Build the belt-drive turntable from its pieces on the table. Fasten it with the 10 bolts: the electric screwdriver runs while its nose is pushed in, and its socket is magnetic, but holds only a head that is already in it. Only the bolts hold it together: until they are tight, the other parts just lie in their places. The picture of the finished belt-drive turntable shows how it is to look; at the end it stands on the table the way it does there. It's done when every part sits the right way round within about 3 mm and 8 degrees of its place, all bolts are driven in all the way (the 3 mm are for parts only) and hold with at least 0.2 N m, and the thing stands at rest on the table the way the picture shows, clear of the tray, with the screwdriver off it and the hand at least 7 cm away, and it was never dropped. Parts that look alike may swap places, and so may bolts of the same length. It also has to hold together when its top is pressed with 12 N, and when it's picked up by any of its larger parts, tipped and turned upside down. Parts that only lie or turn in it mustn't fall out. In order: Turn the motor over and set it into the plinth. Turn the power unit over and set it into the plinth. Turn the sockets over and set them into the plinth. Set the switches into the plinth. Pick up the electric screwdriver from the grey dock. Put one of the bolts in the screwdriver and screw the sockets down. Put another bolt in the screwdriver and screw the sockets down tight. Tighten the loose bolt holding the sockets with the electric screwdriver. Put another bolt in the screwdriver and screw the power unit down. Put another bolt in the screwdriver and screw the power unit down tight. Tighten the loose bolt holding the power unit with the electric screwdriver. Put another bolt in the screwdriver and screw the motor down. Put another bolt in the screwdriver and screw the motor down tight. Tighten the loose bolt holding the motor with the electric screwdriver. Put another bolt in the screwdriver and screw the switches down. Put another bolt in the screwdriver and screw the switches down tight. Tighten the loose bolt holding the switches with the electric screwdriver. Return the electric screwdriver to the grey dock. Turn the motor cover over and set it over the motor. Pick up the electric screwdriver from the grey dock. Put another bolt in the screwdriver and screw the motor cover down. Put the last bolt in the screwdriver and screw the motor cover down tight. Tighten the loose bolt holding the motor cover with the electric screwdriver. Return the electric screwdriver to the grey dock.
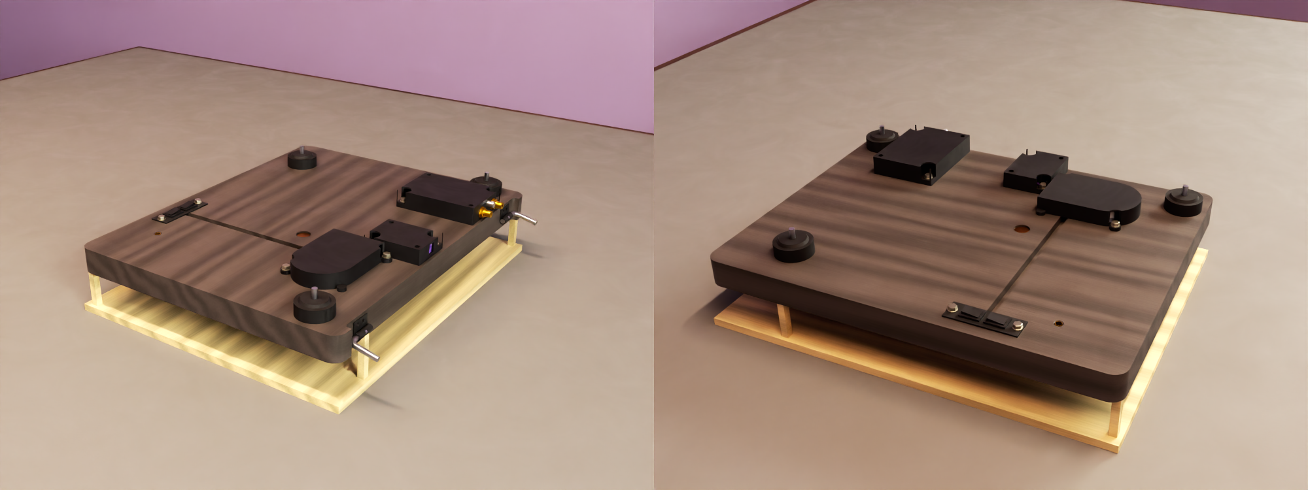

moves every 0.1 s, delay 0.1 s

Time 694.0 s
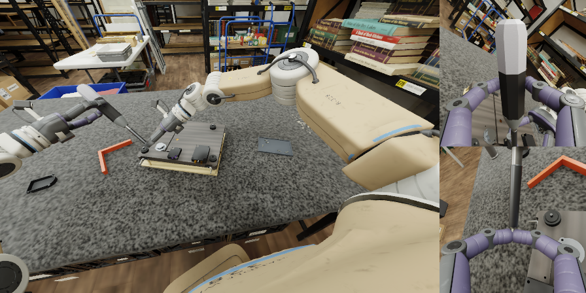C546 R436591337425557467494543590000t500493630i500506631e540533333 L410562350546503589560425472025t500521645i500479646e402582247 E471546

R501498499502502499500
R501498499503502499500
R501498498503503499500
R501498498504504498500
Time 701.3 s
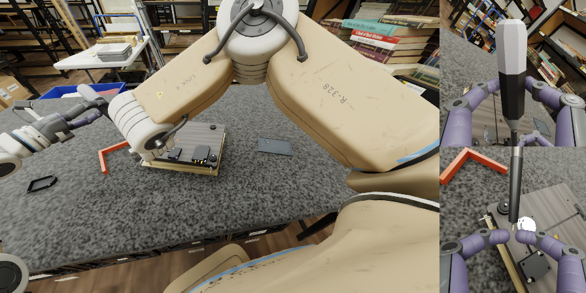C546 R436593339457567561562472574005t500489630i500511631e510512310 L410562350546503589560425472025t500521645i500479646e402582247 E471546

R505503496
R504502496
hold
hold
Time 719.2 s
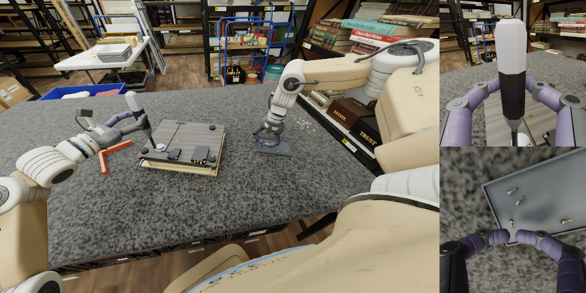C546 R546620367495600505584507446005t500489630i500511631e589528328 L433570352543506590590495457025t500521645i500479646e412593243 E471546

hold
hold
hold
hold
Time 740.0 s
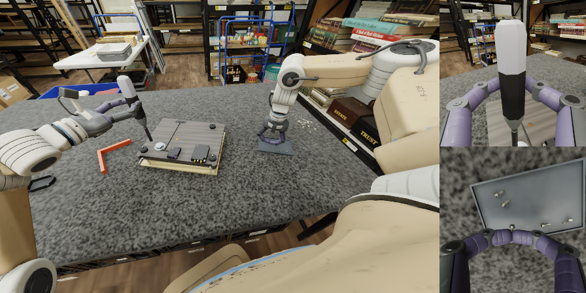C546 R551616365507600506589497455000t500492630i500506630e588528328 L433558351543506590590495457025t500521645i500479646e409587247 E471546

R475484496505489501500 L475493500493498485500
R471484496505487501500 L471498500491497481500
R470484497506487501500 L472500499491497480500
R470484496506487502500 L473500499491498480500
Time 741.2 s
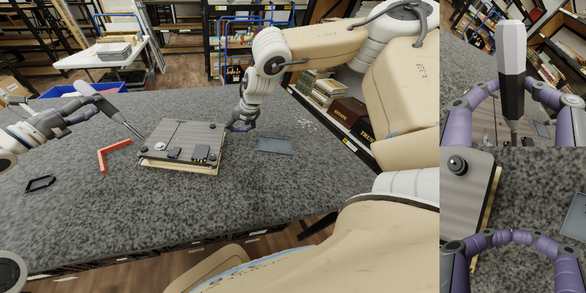C546 R513596362491594532599506511000t500492630i500506630e573515329 L409559351545502589560425472025t500521645i500479646e402581248 E471546

R471492491506488502500 L501499498
R469492490506487502500
R470492489505487502500
R470492489506487502500
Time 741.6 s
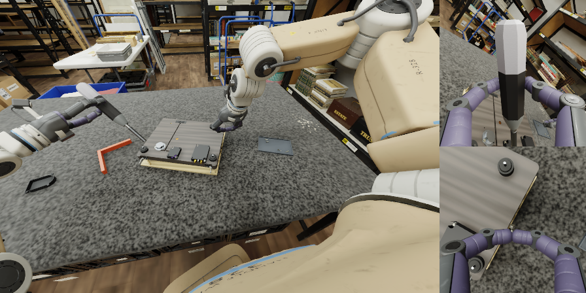C546 R500593359482591537595506530000t500492630i500506630e566513330 L410560350545502589560425472025t500521645i500479646e402582248 E471546

R469492490506487502500
R469492490506487502500
R468493489506487503500
R468495487506487503500
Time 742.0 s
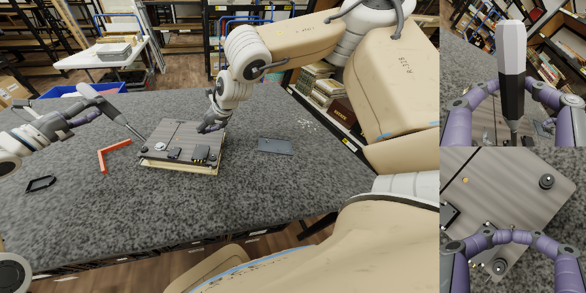C546 R486590355473587540587505549000t500492630i500506630e559512330 L410560350545502589560425472025t500521645i500479646e402582248 E471546

R468496485506487503500
R469497484505487503500
R470498484505487503500
R470500483506487504500
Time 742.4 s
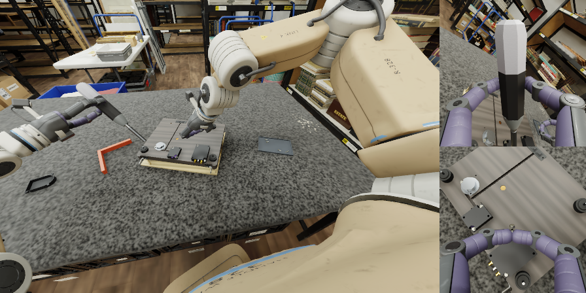C546 R473589350463583541577503564000t500492630i500506630e551512330 L410560350545502589560425472025t500521645i500479646e402582248 E471546

R470501481506487504500
R468500480506486504500
R466500480506485504500
R466501481506485503500 Li500544473
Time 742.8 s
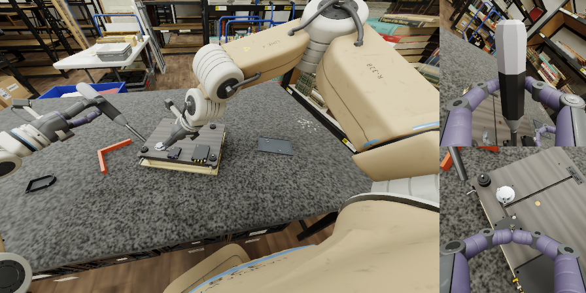C546 R456589341449577539560500580000t500492630i500506630e543515330 L410560350545502589560425472025t500521645i500479646e402582248 E471546

R468504485505488503500
R472505492504492503500
R479506498502495502500
R487507502
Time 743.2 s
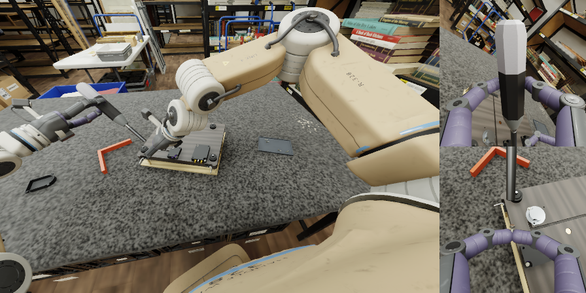C546 R442591336440572535546495589000t500492630i500506630e535519329 L410560350545502589560425472025t500521645i500479646e402582248 E471546

R495504502
R500500500
hold
hold
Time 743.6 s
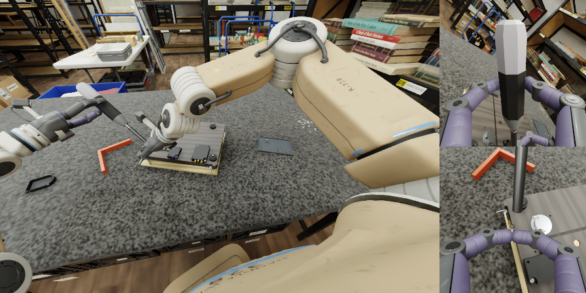C546 R438593336439572534544495590000t500492630i500506630e532521329 L410560350545502589560425472025t500521645i500479646e403582248 E471546

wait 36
R500498501
R499497502
R498496503
R497495502
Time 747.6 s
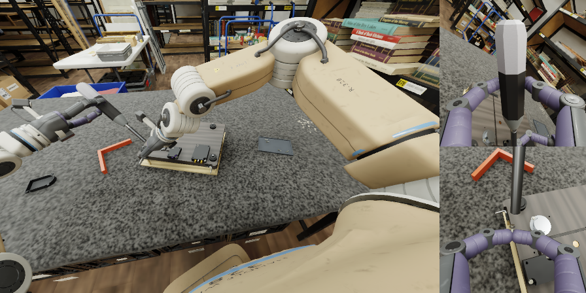C546 R438593337439572534544495590000t500492630i500506630e532522329 L410560350545502589560425472025t500521645i500479646e402582248 E471546

R497495501
R499495501
R500496500
hold
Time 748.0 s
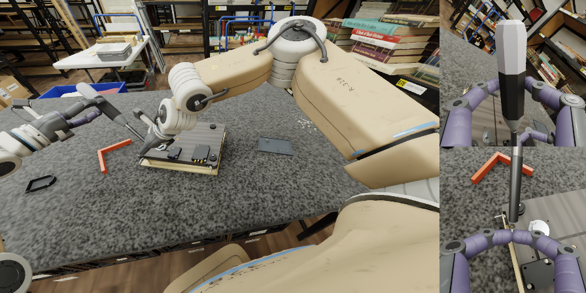C546 R436592338439572534544495590000t500492630i500506630e532521328 L410560350545502589560425472025t500521645i500479646e403582248 E471546

R501498499
hold
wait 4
Rt500505497i500493495
Rt500507496i500489493
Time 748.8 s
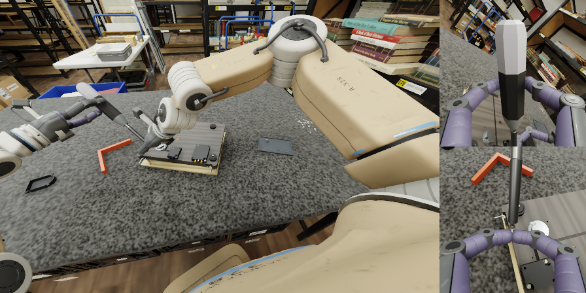C546 R436591338439572534544495590000t500492630i500506630e532521328 L410560350545502589560425472025t500521645i500479646e402582248 E471546

hold
hold
hold
hold
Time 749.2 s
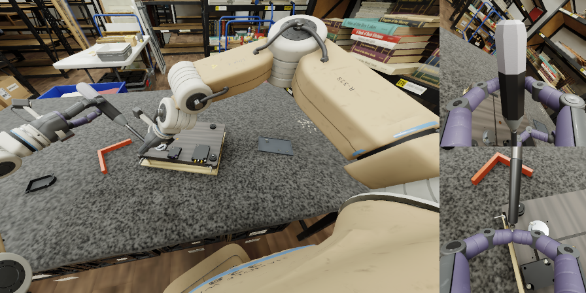C546 R436591338439572534544495590000t500493630i500506630e532521328 L410560350545502589560425472025t500521645i500479646e402582248 E471546

Rt500506496i500490493
Rt500503498i500494496
R501498499501501500500t500502499i500495497
R501498499502502499500
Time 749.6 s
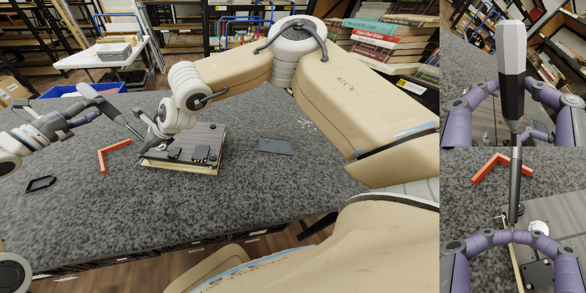C546 R436591338439572534544495590000t500493630i500505630e532521328 L410560350545502589560425472025t500521645i500479646e402582248 E471546

R500498499503503498500
R499498499505505498500
R500498499506507498500
R500497499507508497500
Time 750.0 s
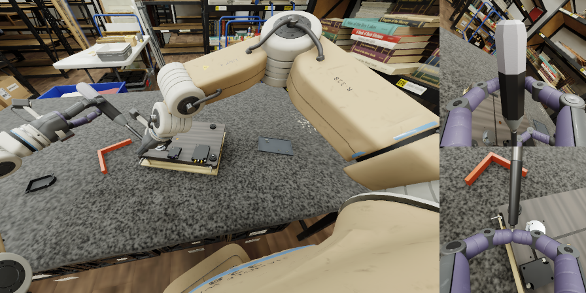C546 R436591339443571542549489586000t500493630i500505630e528519326 L410560350545502589560425472025t500521645i500479646e403582248 E471546

R500497499508508496500
R500498498508508497500
R500498498508507497500
R501498499506506497500
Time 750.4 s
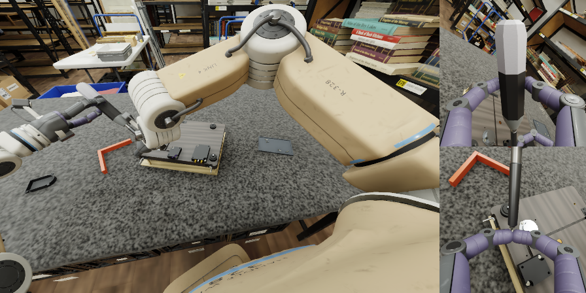C546 R436591339452568555558477578000t500493630i500505630e518518320 L410560350545502589560425472025t500521645i500479646e403582248 E471546

R501498499504504499500
R501499499501501500500
R502499500498498501500
R502498500496496502500
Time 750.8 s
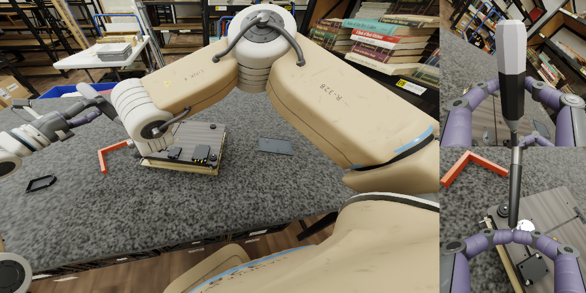C546 R435591339456567560560473575000t500493630i500505630e513518316 L410560350545502589560425472025t500521645i500479646e403582248 E471546

R502498500495495502500
R501499500495495502500
R501498499495495502500
R502498499495495502500e514501509
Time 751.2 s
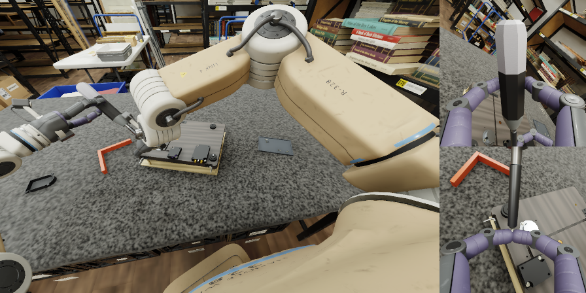C546 R435591339450569552556480581000t500493630i500505630e519518320 L410560350545502589560425472025t500521645i500479646e403582248 E471546

R502498500495495502500 Lt500472487
R501498500495495502500
R501498500495495503500 Li500545472
R502499500495495503500
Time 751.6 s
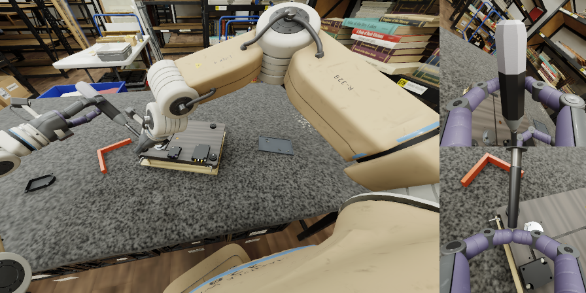C546 R435590339444571543550488586000t500493630i500506630e525517324 L410560350545502589560425472025t500521645i500479646e402582248 E471546

R502499500495494502500
R502499499496494502500
R502499500496495502500
R502499500495495502500
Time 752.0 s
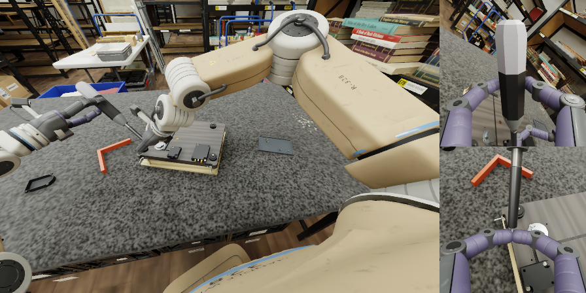C546 R435590339439572533543495590000t500493630i500506630e531519327 L410560350545502589560425472025t500521645i500479646e402582248 E471546

R501498499495495502500
R501498499495495503500
R501499500495495503500
R501499500495495502500t500503498i500494496
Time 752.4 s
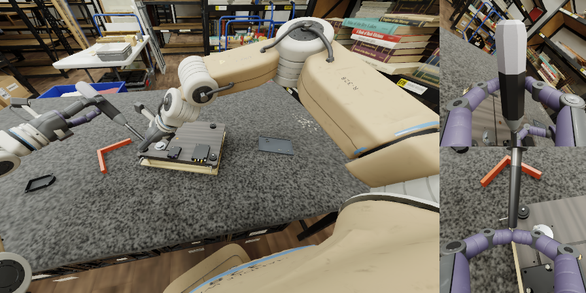C546 R435589338434572523536504593000t500493630i500506630e536522330 L410560350545502589560425472025t500521645i500479646e402582248 E471546

R502498500495495502500t500504497i500493495
R501498499495495502500i500492495
R501499499496496502500t500505497i500491494
R501499500497496502500
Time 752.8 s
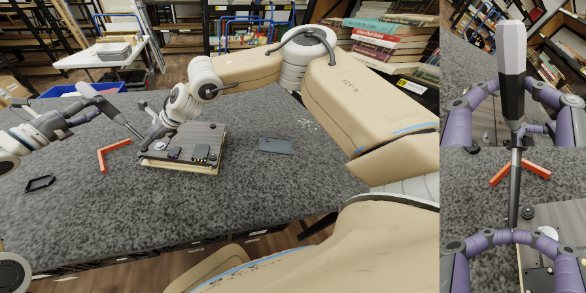C546 R435589338431571512529512595000t500493630i500506630e539524332 L410560350545502589560425472025t500521645i500479646e402582248 E471546

R501499500498497502500t500506496i500490493
R501498499i500489493
Rt500507496
Rt500504498i500492495
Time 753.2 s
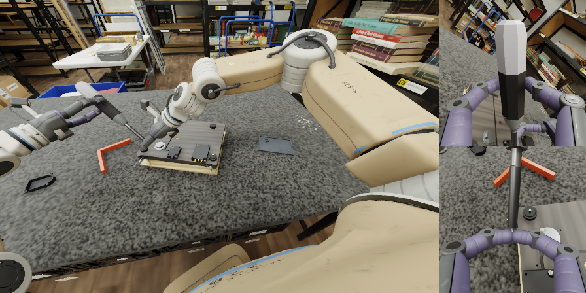C546 R435589338429570508526514596000t500493630i500505630e541526332 L410560350545502589560425472025t500521645i500479646e402582248 E471546

Rt500502499i500495497
hold
hold
R501499499499499500500t500503498i500494496
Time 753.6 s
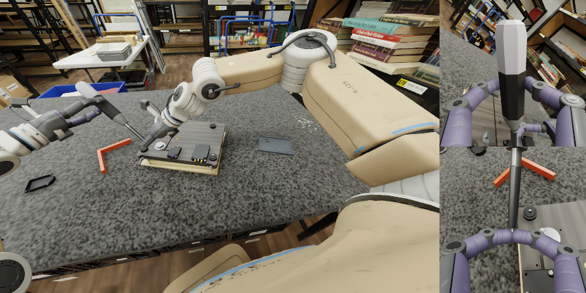C546 R435589338429570509526514596000t500493630i500506631e541526332 L410560350545502589560425472025t500521645i500479646e402582248 E471546

R501499499498498501500
R501499500496496502500t500504498i500493496
R501498500495495502500i500492495
R501498499495495502500t500505497i500491494
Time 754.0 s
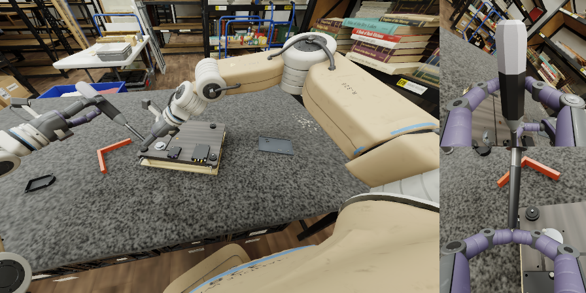C546 R435589338428569502521519596000t500493630i500506631e542527333 L410560350545502589560425472025t500521645i500479646e402582248 E471546

R501498499496495502500
R501499499496495502500t500506496i500490493
R501499499495495502500t500505497i500491494
R500499500495495502500t500502499i500494497
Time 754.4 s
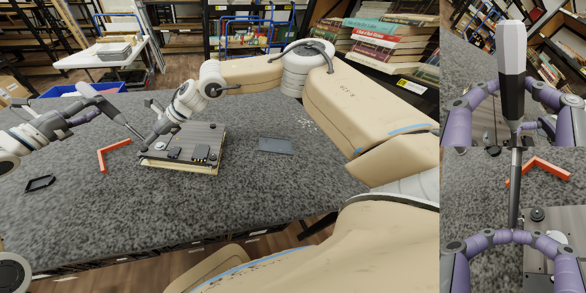C546 R435589338426567492513526596000t500493630i500506631e543529334 L410560350545502589560425472025t500521645i500479646e402582248 E471546

R500499500495495503500
R501499499495495503500t500503498i500494496
R501498499496495502500t500504497i500493495
R501498499496495502500t500505497i500492495
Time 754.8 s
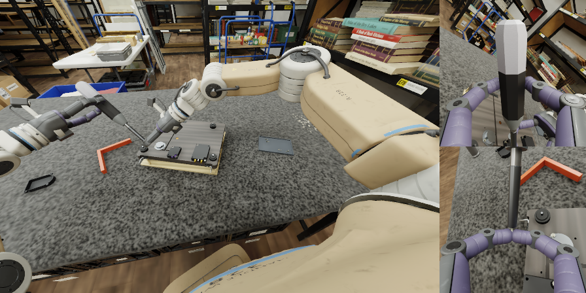C546 R435589338425563481505534594000t500493630i500505631e543532334 L410560350545502589560425472025t500521645i500479646e402582248 E471546

R501499499495495502500i500491494
R501499499495495502500t500506497
R501499499495495502500t500506496i500490493
R501499500495496502500i500489492
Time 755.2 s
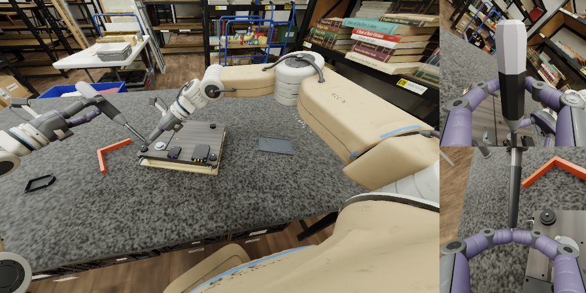C546 R436589337425559471497540591000t500493630i500505631e541535334 L410560350545502589560425472025t500521645i500479646e402582248 E471546

R501499500495496502500t500507496i500488492
R501498499496495503500e489505497
R501499498496495503500t500506496i500490493
R501499499495495502500t500503498i500494496
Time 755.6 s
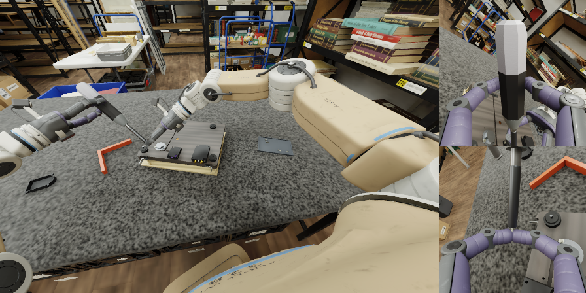C546 R436590338425554462488546588000t500493630i500505631e539539333 L410561350545502589560425472025t500521645i500479646e402583247 E471546

R501500499495495502500
R501498499497496502500
R501498498498497501500
hold
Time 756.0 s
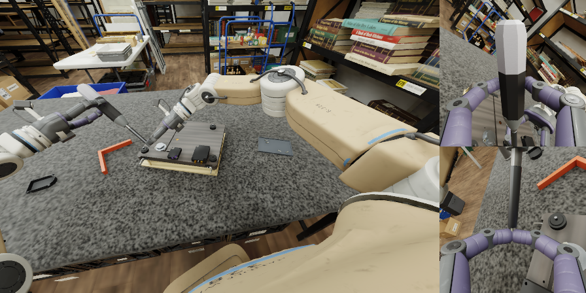C546 R436590337426549454481551584000t500493630i500505631e535541332 L410561350545502589560425472025t500521645i500479646e403582247 E471546

Rt500504498i500493495
R501499498499500500500i500492494
Rt500505497i500491494
hold
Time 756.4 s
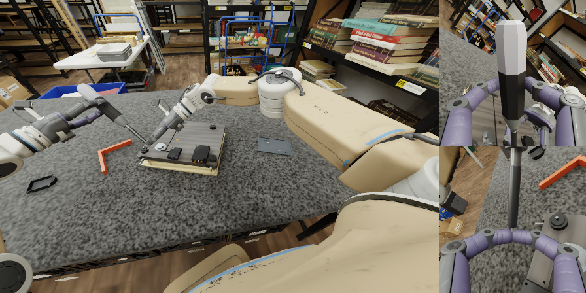C546 R436590337427549452481552583000t500493630i500505631e533542332 L410561350545502589560425472025t500521645i500479646e403582247 E471546

Rt500506496i500490493
Ri500489492
Rt500507496i500488492
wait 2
Rt500506496i500490493
R501498499t500504497i500492494
Rt500504498i500493495
Rt500503498i500494496
hold
R502499498i500495496
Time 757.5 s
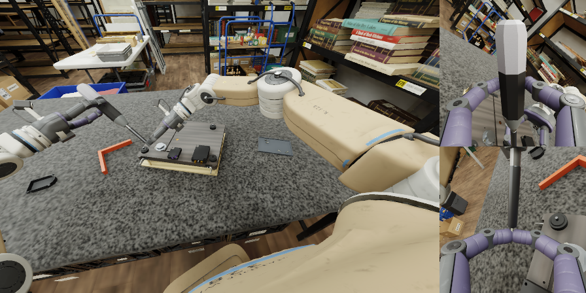C546 R436590338427549452481552583000t500493630i500505631e533542332 L410561350545502589560425472025t500521645i500479646e403582247 E471546

Rt500502499
R502499497i500495497
R503500497
R504501497
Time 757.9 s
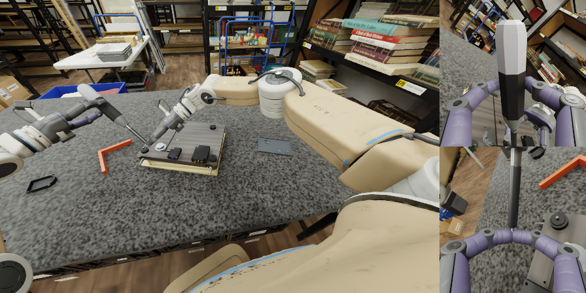C546 R436590337427549452481552583000t500493630i500506631e533542332 L410561350545502589560425472025t500521645i500479646e403582247 E471546

R505503497
R505503496i500496497e502500501
R505503495t500502499i500497498
R505503494
